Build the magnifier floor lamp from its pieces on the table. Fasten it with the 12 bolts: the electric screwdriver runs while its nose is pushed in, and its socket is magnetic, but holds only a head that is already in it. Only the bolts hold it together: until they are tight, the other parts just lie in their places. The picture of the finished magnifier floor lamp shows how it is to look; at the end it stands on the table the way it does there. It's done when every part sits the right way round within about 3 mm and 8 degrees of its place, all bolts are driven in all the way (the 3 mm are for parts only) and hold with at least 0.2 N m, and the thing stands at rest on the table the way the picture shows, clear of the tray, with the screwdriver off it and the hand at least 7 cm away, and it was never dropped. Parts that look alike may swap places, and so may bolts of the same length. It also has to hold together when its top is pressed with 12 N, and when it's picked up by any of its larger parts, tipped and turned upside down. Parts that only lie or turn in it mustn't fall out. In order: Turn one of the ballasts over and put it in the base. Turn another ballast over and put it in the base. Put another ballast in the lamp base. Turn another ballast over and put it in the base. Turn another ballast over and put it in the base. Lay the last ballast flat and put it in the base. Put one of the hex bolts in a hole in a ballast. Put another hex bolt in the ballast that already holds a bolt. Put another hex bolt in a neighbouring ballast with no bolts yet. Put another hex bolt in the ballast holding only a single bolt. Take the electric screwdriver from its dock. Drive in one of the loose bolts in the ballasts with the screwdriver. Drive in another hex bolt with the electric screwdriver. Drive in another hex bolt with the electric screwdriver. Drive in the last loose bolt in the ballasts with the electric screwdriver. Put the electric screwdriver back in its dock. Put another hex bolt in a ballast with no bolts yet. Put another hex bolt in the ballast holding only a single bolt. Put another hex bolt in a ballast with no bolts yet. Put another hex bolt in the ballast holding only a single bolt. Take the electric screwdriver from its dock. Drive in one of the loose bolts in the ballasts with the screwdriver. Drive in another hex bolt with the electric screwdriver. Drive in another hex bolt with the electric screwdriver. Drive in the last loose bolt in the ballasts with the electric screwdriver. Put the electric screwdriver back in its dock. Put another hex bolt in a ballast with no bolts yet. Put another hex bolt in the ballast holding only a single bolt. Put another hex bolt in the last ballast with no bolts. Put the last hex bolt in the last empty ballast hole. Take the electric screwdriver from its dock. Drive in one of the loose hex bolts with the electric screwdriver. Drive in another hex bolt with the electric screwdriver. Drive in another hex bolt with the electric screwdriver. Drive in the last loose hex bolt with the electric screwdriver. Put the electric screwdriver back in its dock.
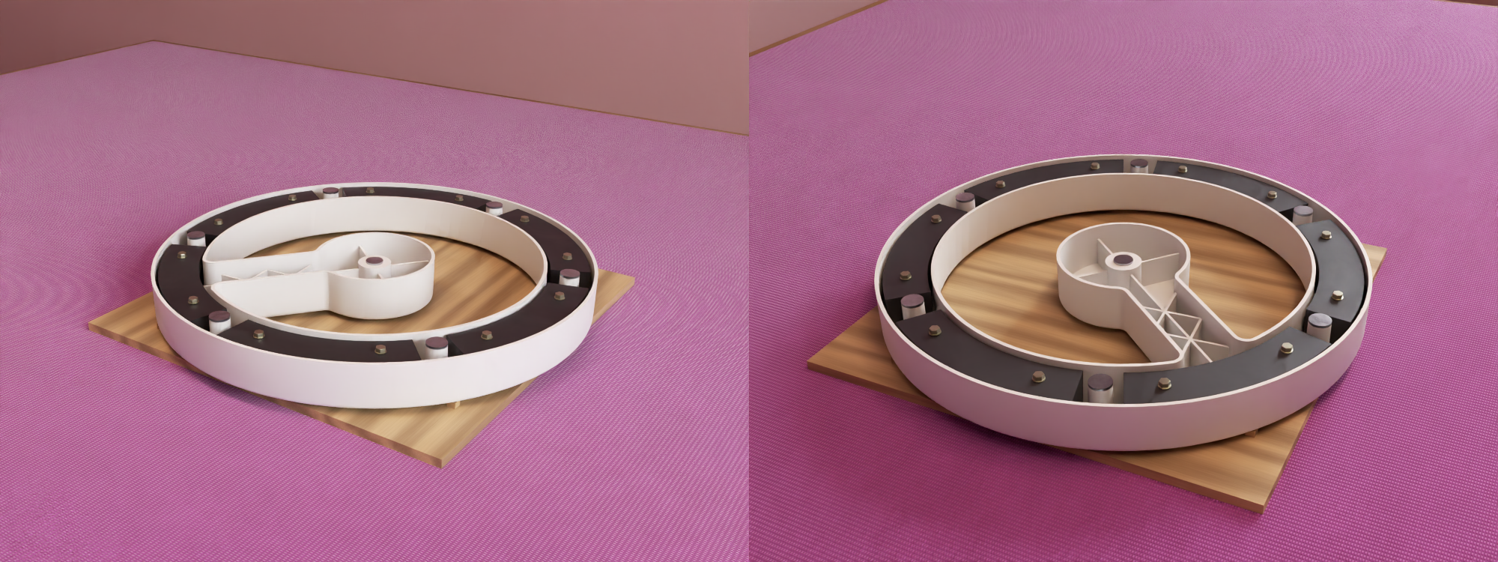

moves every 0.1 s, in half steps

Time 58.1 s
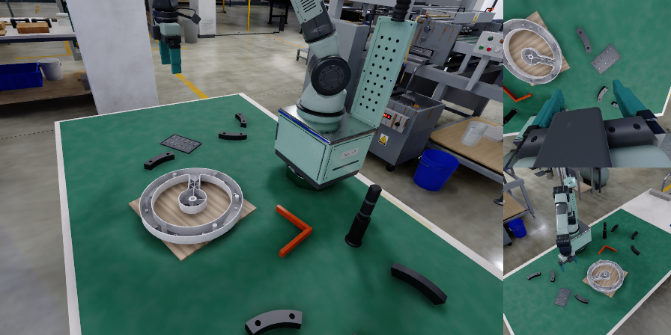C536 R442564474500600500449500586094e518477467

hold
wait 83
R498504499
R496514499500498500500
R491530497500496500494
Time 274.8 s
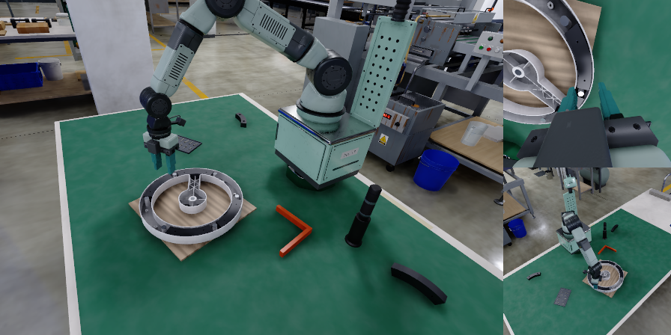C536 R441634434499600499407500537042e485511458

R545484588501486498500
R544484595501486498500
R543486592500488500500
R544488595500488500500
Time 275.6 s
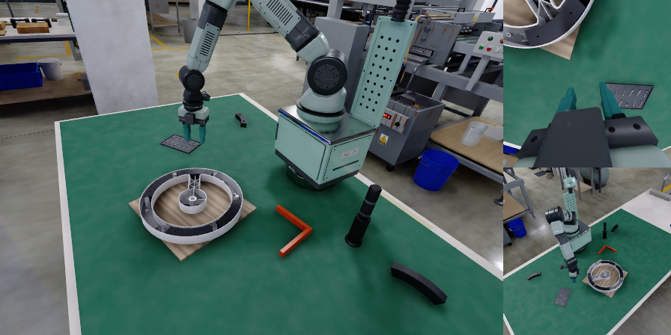C536 R460629473500600499402500518046e497498484

R545494593500488500500
R545494593502488501500
R546496595502488501500
R546500597500488500500
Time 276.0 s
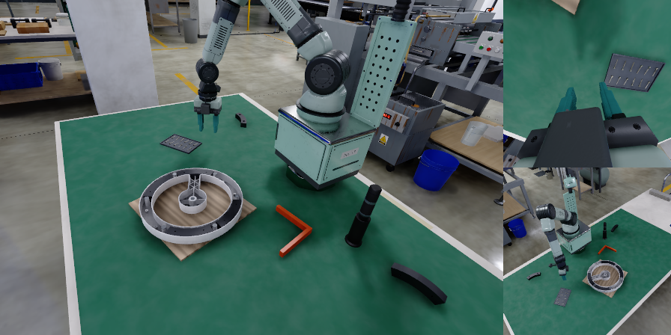C536 R469628493499600500400499509046e505496497

R544502595501488498504
R547504594501486498500
R544504590500486500500
R545504593500488500500
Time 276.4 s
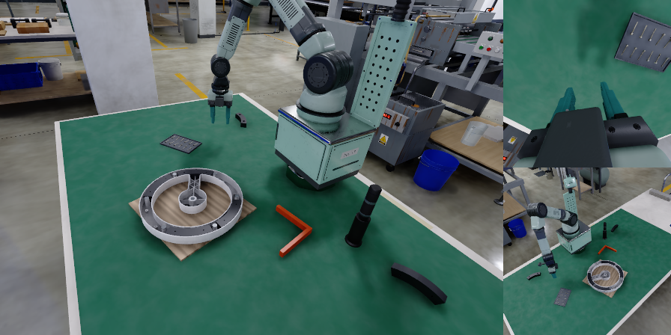C536 R479628513500600499400500499050e515496512

R545504593500488500500
R546504595502488501500
R545506593502488501500
R544508595500486500503
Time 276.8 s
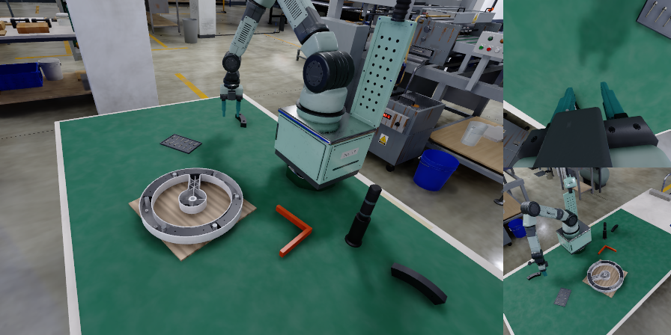C536 R489629533500600500400500490050e527499524

R543512594500486500500
R543512592500488500500
R541512587500490500496
R537514579502490501500
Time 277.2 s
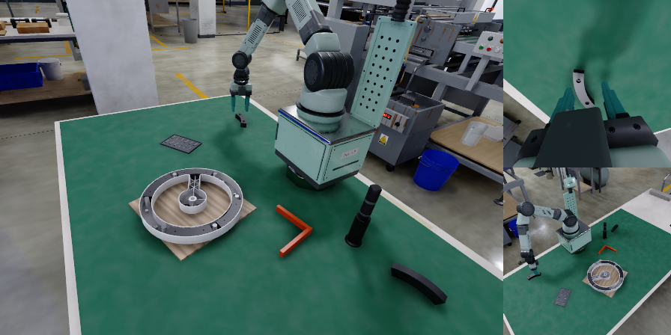C536 R499632553500600499402500481053e540505535

R527512561502492501497
R519510541500494500500
R512506526
R505502510
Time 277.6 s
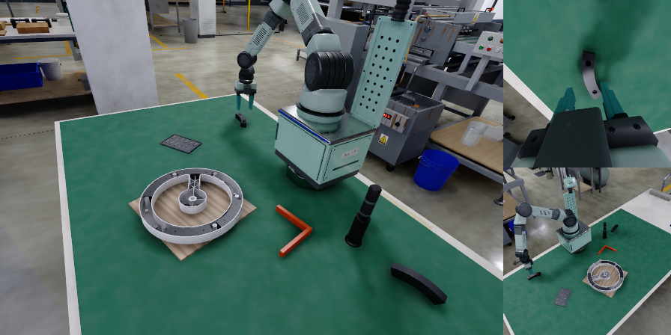C536 R503634563500600500403500476050e545510540

hold
hold
hold
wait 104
R500500500500500500503
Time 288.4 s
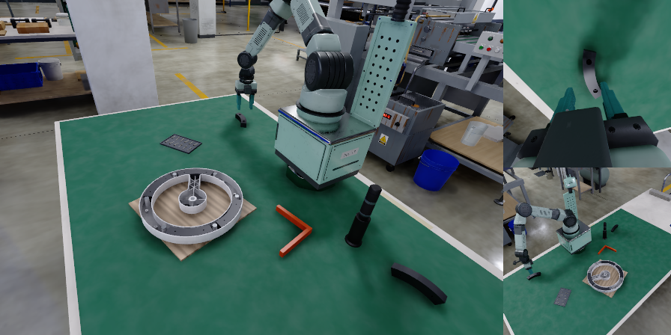C536 R503634563500600500403500476050e545509540

R498508499500498500500
R497518497500496500492
R493532495500496500500
R494544494500496500491
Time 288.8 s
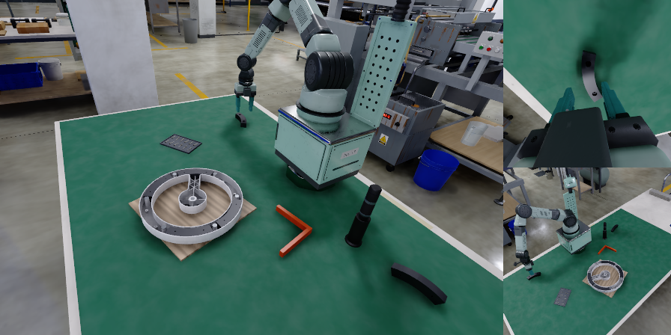C536 R502638562500600500403500474050e544512541

R493546495500496500500
R495542496500496500500
R498528499
R498514499
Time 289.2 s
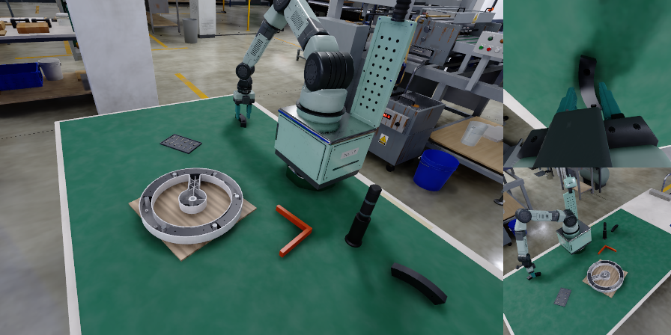C536 R501646561500600500404500472044e540518543

hold
hold
R500500500500500500460
R500500500500500500460
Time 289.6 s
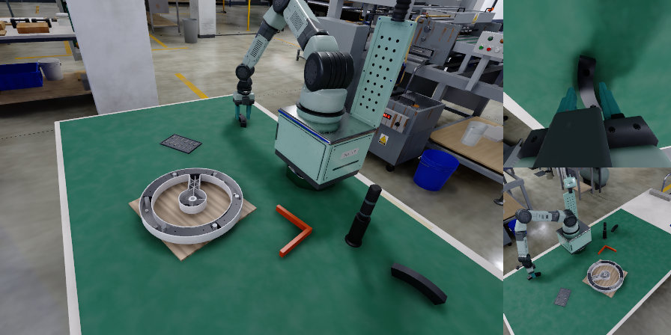C536 R501647562500600500404500472041e539518543

R500500500500500500460
R500500500500500500466
hold
hold
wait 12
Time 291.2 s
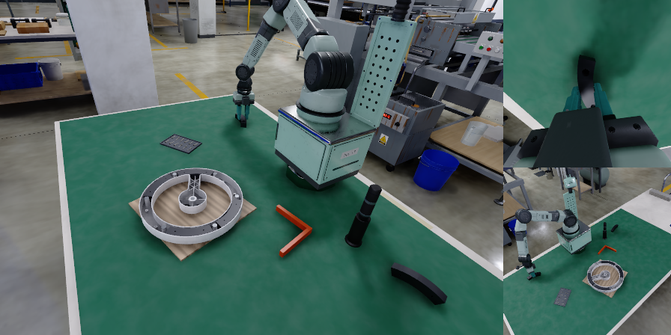C536 R501647561500600500404500472027e539518543

hold
R500500500501500498500
R500496500502500494500
R498494499504500489500
R496488499507500479500
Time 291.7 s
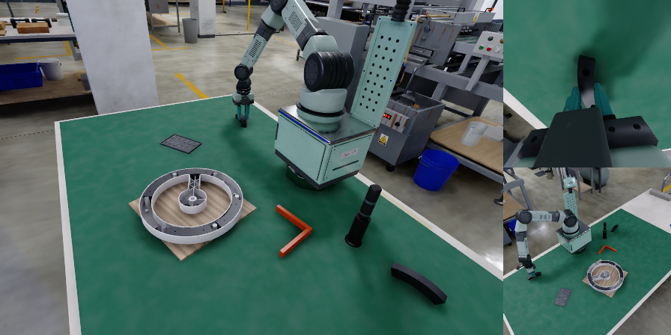C536 R501647561504600501404504472027e536518542

R494486498508500471500
R492482499510500467500
R492486499510500467500
R491488497510500465500
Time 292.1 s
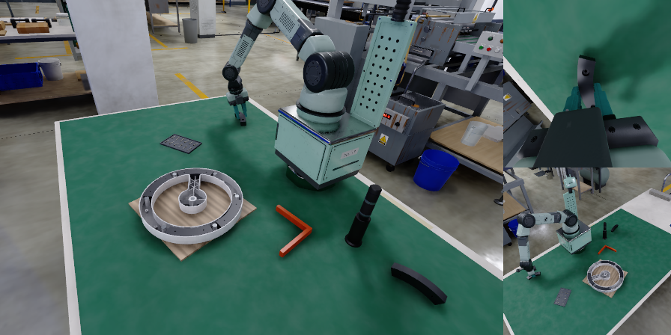C536 R500644561526596508408527473027e523519536

R492492497510500465500e440530476
R492492499510500465500
R492494499510500465500
R489494496510500465500
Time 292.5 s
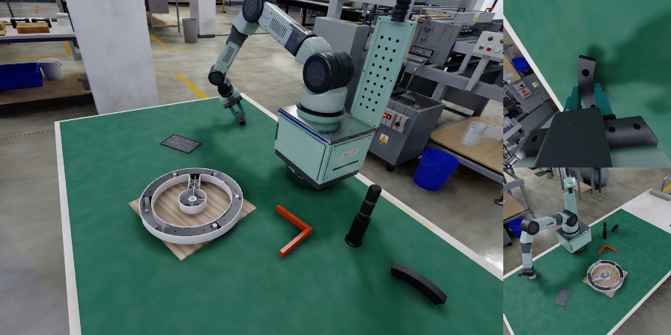C536 R498643561550586514418552476027e510526530

R491496497510498465500
R490496498510498465500
R492496499510500467500
R491498497510500465500
